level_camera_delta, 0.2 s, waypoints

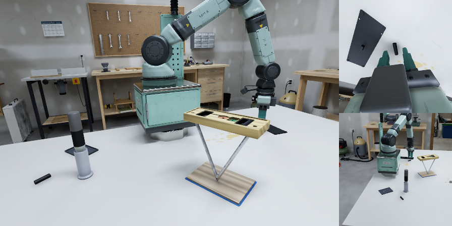R 404 308 806, 0 100 0, -47 0 -88, 40. Camera 370, -1 30 95, 100 4 0

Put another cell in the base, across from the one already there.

R500502500500499500485
